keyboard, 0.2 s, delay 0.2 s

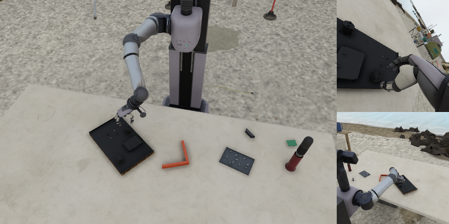R -231 1036 830, 0 100 1, -99 0 -15, 46, tips 13 10 105, 20 69 105, 6 68 105, -8 34 55. Base. Camera 1125, -1 76 65, 100 1 0

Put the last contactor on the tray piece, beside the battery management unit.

> f8 s1 e2
